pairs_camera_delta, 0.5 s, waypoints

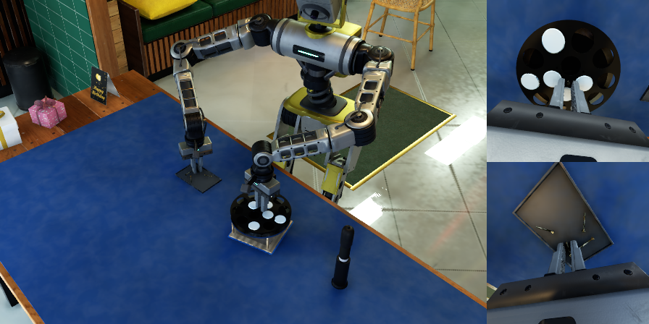R -169 25 1963, 1 77 64, -94 23 -26, 12. L 57 137 1684, 1 78 63, -65 -47 59, 14. Base. Camera 1280, -1 -77 -64

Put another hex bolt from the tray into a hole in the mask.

R: position x=-1 y=+0 z=+1 rotation rx=+0.0 ry=+0.0 rz=+0.1 grip=-12 | L: position x=+0 y=+0 z=+0 rotation rx=+0.1 ry=-0.1 rz=+0.0 | base forward=+0 left=+0 turn_left=+0.0
